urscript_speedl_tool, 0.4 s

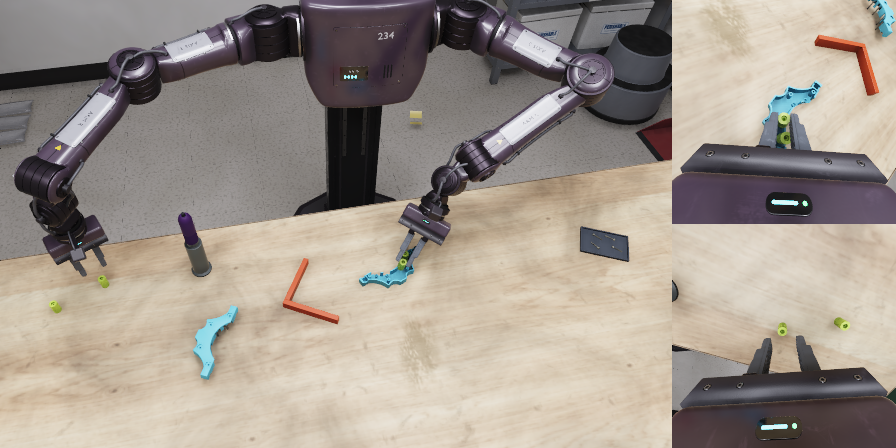R -544 1023 689, 0 100 -1, -81 0 -58, 34. L 161 1068 739, -44 74 -50, -87 -20 46, 16. Base. Camera 1108, 0 79 62, 100 0 0

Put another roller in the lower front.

speedl(in_tool([0.000, 0.000, 0.000, 0.00, 0.00, 0.00]), a=5) # right
rq_move(175) # right
speedl(in_tool([-0.007, 0.010, 0.004, 0.28, 0.05, 0.26]), a=5) # left
rq_move(255) # left
set_base([0.000, 0.000, 0.000])
